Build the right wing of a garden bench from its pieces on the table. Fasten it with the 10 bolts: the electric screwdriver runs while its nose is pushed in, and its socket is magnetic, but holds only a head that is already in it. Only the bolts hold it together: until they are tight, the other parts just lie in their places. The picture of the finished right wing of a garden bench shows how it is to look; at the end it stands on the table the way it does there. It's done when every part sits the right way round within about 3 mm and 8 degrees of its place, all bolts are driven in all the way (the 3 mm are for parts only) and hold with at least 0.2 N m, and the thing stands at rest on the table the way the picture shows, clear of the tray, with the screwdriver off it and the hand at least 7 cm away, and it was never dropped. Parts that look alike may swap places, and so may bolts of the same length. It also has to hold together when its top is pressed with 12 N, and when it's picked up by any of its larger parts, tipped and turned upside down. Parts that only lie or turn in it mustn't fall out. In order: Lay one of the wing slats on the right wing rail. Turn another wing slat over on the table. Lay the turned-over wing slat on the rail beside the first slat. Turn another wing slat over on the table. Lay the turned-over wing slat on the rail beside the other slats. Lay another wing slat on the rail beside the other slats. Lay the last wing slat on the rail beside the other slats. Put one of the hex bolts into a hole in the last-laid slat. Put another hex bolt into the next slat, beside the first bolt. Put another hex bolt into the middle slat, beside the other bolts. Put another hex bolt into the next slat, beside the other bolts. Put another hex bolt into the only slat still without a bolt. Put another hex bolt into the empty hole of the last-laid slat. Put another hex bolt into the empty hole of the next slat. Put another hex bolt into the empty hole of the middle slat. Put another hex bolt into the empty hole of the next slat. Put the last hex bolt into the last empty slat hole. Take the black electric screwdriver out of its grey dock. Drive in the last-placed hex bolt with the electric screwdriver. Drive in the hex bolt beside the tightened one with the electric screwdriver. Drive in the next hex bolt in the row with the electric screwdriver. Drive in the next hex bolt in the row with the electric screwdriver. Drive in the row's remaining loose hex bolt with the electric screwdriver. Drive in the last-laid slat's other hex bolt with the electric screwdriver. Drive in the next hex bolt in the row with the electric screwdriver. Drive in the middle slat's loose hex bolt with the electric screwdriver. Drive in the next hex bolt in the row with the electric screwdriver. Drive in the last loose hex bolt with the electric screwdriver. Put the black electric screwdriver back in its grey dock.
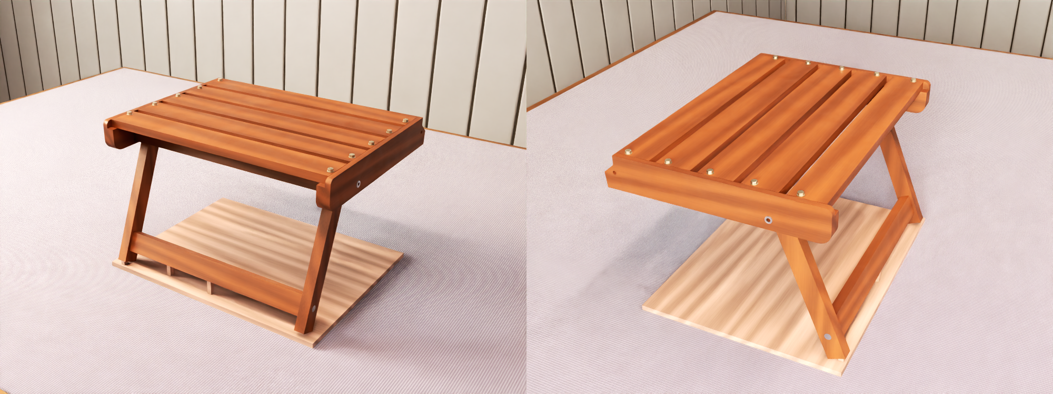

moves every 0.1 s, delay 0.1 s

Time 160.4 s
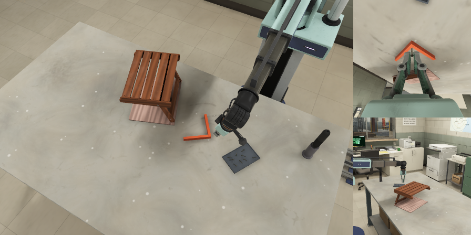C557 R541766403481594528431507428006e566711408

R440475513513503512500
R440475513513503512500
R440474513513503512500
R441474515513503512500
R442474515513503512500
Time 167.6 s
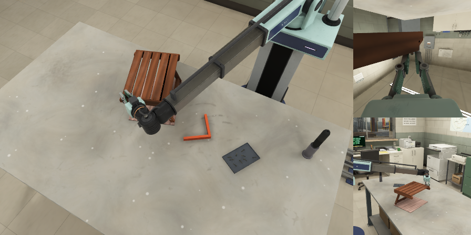C557 R440743435444524580418500443012e491725405

hold
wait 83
R500497501
R500491501
R499483501
R499476500
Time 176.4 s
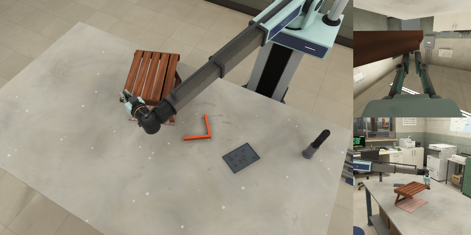C557 R440742435444524580418500443012e491724406

R500474500
R500478499
R500486499
R500493499
hold
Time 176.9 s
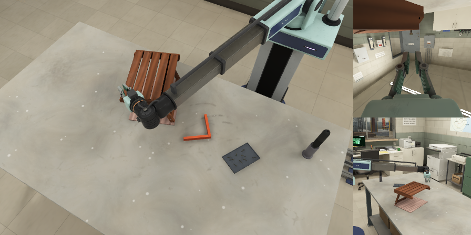C557 R440732435444524580418500443012e491716406

hold
hold
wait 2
B500503500
B500512500
B500527500
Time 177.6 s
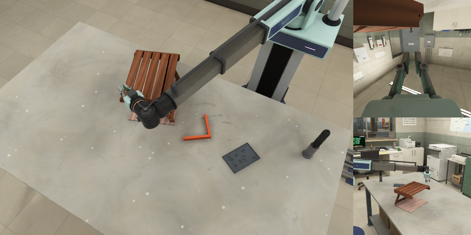C557 R441732434444524580418500443012e491715405

B500542500
B499552499
B499555499
B500552499
B499544500
